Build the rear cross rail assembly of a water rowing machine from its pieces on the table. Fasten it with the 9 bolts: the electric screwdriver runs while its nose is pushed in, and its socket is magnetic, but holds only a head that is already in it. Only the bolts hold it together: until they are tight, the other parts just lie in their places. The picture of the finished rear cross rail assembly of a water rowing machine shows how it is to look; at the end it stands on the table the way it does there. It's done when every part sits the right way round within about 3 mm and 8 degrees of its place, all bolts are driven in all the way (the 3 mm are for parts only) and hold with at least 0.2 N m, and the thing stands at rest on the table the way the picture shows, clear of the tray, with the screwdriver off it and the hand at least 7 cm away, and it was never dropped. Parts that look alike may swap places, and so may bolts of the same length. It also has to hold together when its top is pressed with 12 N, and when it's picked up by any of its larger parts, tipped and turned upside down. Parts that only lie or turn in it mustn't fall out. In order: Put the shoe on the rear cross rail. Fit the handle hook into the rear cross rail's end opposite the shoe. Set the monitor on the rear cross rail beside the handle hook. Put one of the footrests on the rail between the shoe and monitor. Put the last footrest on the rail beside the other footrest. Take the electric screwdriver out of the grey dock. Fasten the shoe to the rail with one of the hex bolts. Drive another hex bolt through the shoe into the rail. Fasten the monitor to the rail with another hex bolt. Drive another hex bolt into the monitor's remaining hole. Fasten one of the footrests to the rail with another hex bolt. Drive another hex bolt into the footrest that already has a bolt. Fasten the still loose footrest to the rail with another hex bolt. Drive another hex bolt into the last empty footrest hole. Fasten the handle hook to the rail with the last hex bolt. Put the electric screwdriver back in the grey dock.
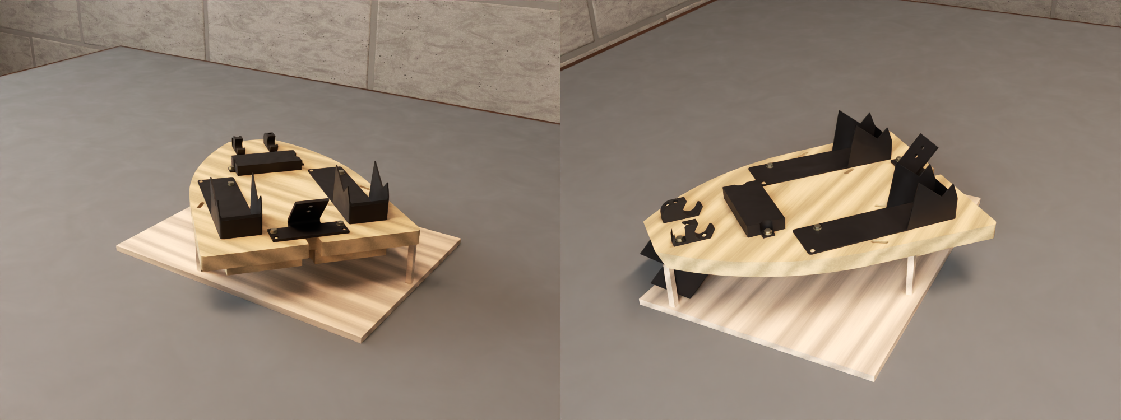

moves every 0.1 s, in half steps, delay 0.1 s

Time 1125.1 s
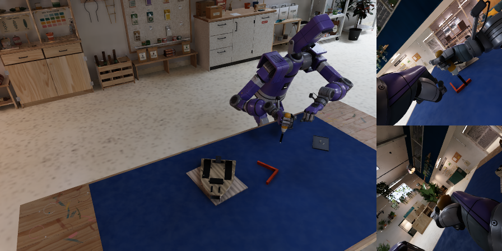C533 R640710562580501440440492420000t536563603i520536570m506535569r491532563e577734670 L657721573476592469573538556000t535435602i521458564m505460564r490462558e742700649

R430484481501518492500 L464476494478514491500e485462487
R453490489499512496500 L478486495487508496500
R477496494501506498500 L490494499e497488497
R492496498
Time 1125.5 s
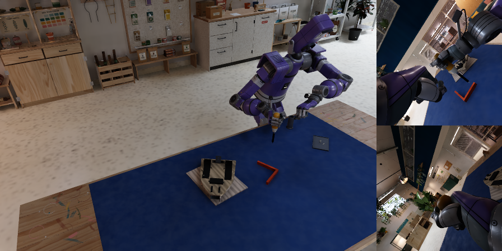C533 R624706558572495431431496428000t536563603i520536570m505534569r491532563e577734672 L649716571479588457582540541000t535435602i521458564m505460564r490462558e738692645

Rm500510492
L502502501500500500500
Rr500509490
R500500500501500503500 L500500500
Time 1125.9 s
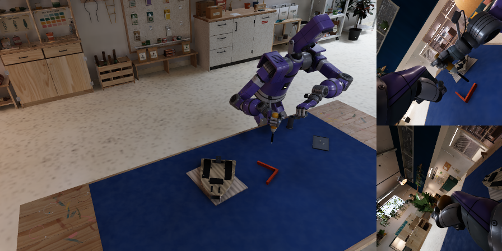C533 R623706557571495430430496429000t536563603i520536570m505535569r491532563e577734672 L649716571479587456582541541000t535435602i521458564m505460564r490462558e738691645

B500498500
B499495500
R500498500502500501500 B498491500
B497488500
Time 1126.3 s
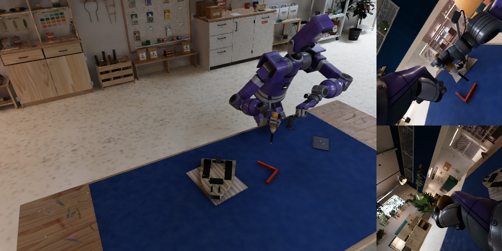C533 R622706557571495430430496429000t536563603i520536570m505535569r491532563e576734672 L648716571479587456582541541000t535435602i521458564m505460564r490462558e738691645

B497484500
B497481500
R498500499r499509490 B496478500
B495475499
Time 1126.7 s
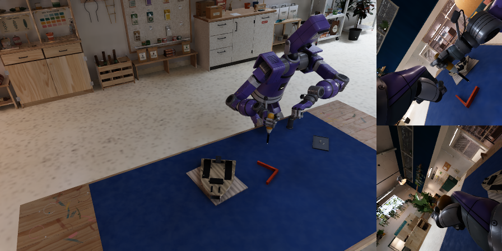C533 R615706555571495430430497429000t536563603i520536570m505535569r491532563e570734670 L641716569479587456582541541000t535435602i521458564m505460564r490462558e731691643

B495472499
B494470500
B494468500
Rm501510491 B493466500
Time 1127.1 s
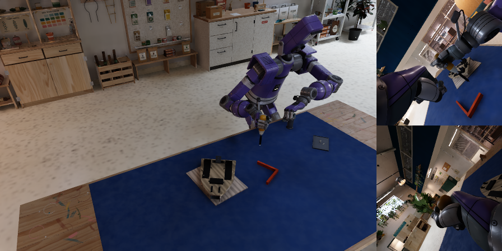C533 R603706552571495430430497429000t536563603i520536570m505535569r491532563e558734667 L629716565479587456582541541000t535435602i521458564m505460564r490462558e720691640

B493463500
B493463500
B493461499
B493461499
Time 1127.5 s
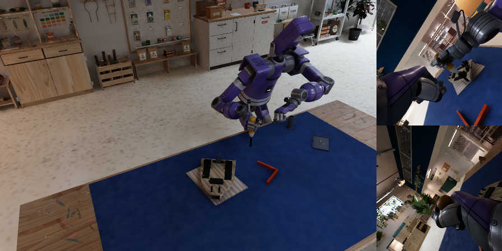C533 R588706548571495430430497429000t536563603i520536570m506535569r491532563e544734663 L614716561479587456582541540000t535435602i521458564m505460564r490462558e706691636

Rm500510492 B492460500
B492459500
B492459500
B492459499
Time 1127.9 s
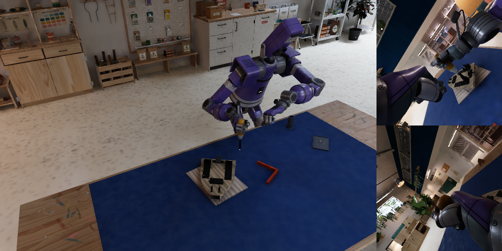C533 R572706543571495430430497429000t536563603i520536570m506535569r491532563e527734659 L597716557479587456582541540000t535435602i521458564m505460564r490462558e689691631

B492459499
Rm499510492 B493461499
B493461500
B493464500
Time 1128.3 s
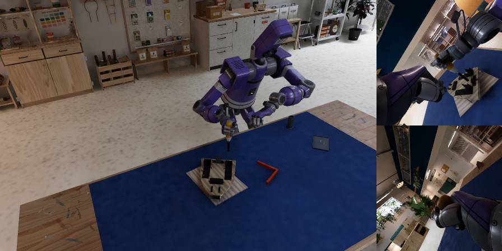C533 R555706539571495430430497429000t536563603i520536570m505535569r491532563e511734654 L580716552478587456582541540000t535435602i521458564m505460564r490462558e672691627

B493466500
B494468500
Rm500510491 B494470500
B495472500
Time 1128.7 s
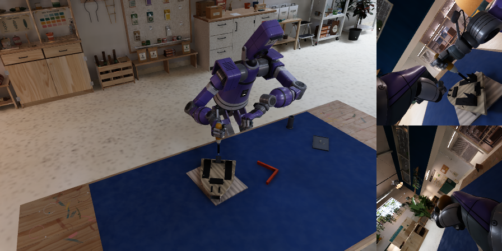C533 R541706535571495430430497429000t536563603i520536570m505535569r491532563e496734650 L566716548478587456582541540000t535435602i521458564m505460564r490462558e658691623

B495474499
B496478499
B496481500
B497484500
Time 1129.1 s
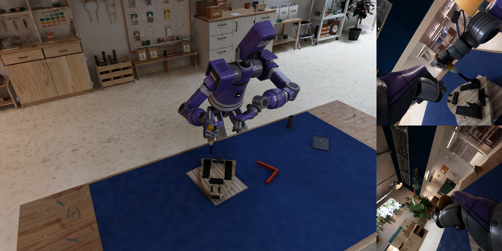C533 R530706532571495430429497429000t536563603i520536570m505535569r491532563e486734647 L556716545478587456582540540000t535435602i521458564m505460564r490462558e647691619

B498487500
B498491500
Ri502508487 B499495500
hold
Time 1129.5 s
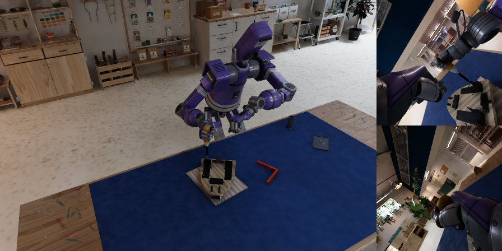C533 R526706531571495430429497429000t536563603i520536570m505535569r491532563e480734646 L551716544478587456582540540000t535435602i521458564m505460564r490462558e641691618

Rr500509490
hold
hold
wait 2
Ri501508487m501510492
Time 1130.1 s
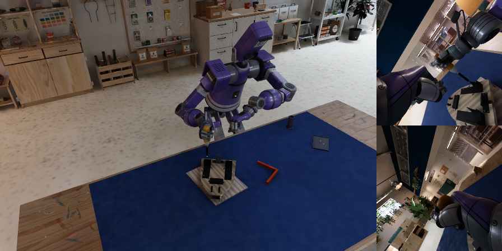C533 R526706531571495430429497429000t536563603i520536570m505535569r491532563e480734646 L551716544478587456582541540000t535435602i521458564m505460564r490462558e641691618

hold
Rr499509490
hold
hold
Rm500510492
hold
hold
Rm499510491
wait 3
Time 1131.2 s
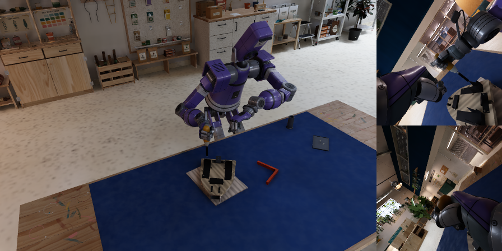C533 R526706531571495430429497429000t536563603i520536570m505535569r491532563e480734646 L551716544478587456582541540000t535435602i521458564m505460564r490462558e641691618

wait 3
Rm500510492
hold
R504502501
R514508502
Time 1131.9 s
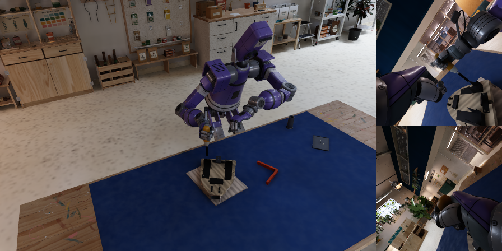C533 R526706531571495430429497429000t536563603i520536570m505535569r491532563e480734646 L551716544478587456582541540000t535435602i521458564m505460564r490462558e641691618

R520516504
R516526503
R508536501
R502542501
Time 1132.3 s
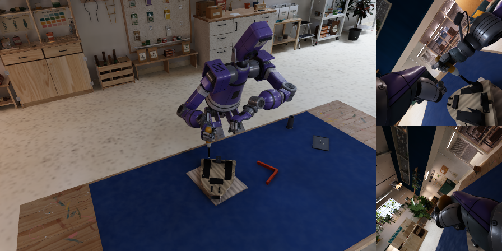C533 R529710531571495429429497429000t536563603i520536570m505535569r491532563e483737647 L551716544478587456582541540000t535435602i521458564m505460564r490462558e641691618

R500542500
R504534501
R504520499
hold
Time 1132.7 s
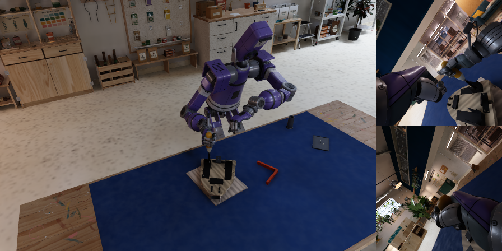C533 R529718531571495430429497429000t536563603i520536570m505535569r491532563e489742650 L551716544478587456582541540000t535435602i521458564m505460564r490462558e641691618

R500500500
hold
hold
hold
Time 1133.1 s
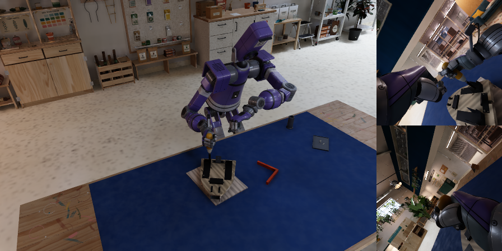C533 R530719531571495430429497429000t536563603i520536570m505535569r491532563e489742650 L551716544478587456582541540000t535435602i521458564m505460564r490462558e641691618

R500500500i501508488
hold
hold
Rm501510491
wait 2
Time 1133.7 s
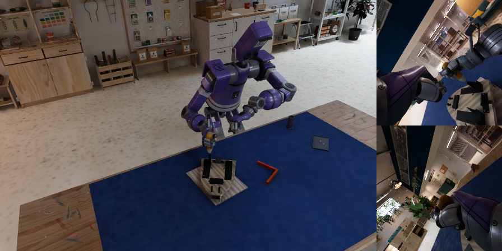C533 R530719531571495430429497429000t536563603i520536570m506535569r491532563e489742650 L551716544478587456582541540000t535435602i521458564m505460564r490462558e641691618

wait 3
Rm500510491
hold
R500502500
R500504500m499510492
R500506500
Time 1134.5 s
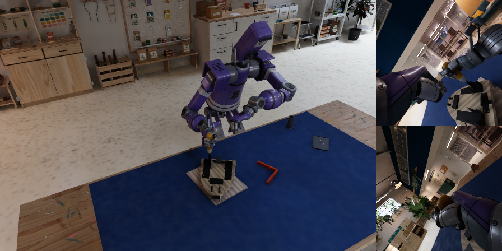C533 R530719531571495430429497429000t536563603i520536570m506534569r491532563e490742650 L551716544478587456582541540000t535435602i521458564m505460564r490462558e641691618

R500508500
R500510500
R500510500
R500510500
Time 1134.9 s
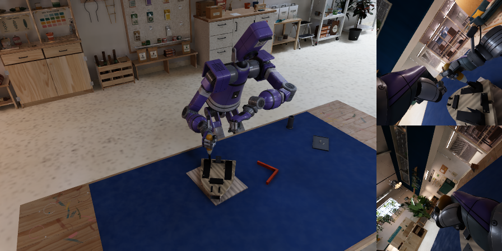C533 R529721531571495430429497429000t536563603i520536570m505535569r491532563e491742651 L551716544478587456582541540000t535435602i521458564m505460564r490462558e641691618

R500510500
R500498500
hold
Rm500510491
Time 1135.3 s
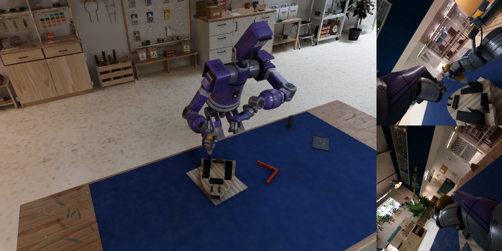C533 R530722531571496430429496429000t536563603i520536570m505535569r491532563e491743651 L551716544478587456582541540000t535435602i521458564m505460564r490462558e641691618

hold
hold
hold
Ri501508487
R499504502
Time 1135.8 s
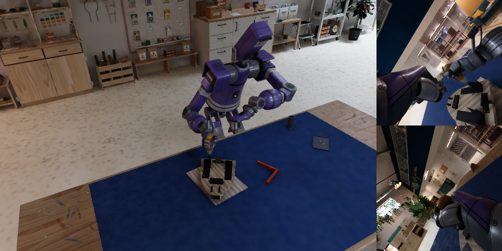C533 R529722531571495430429497429000t536563603i520536570m505535569r491532563e491743651 L551716544478587456582541540000t535435602i521458564m505460564r490462558e641691618

R499508502
R500512500
R500514500
R500510500
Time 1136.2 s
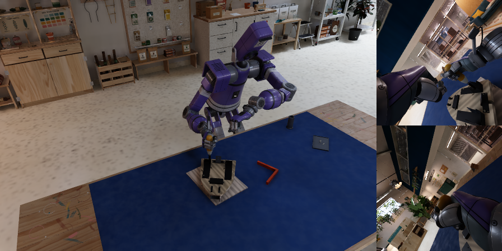C533 R530722531571496430429496429000t536563603i520536570m505535569r491532563e492743651 L551715544478587456582541540000t535435602i521458564m505460564r490462558e641691618

hold
R498508499
Rm501510492
hold
